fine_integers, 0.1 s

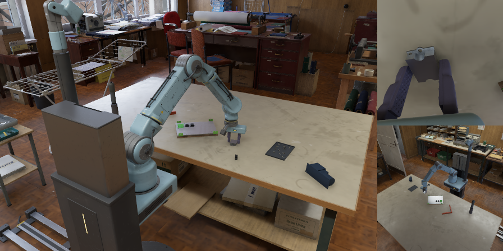R 570 -175 779, 0 0 -100, -24 97 0, 39. Base. Camera -694 -743 1543, 75 49 -44, 54 -84 -2
57045,-17506,77926,3813,-31158,10,3858,0,0,0

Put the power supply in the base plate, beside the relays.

57044,-17506,77726,3812,-31173,12,3858,0,4,0
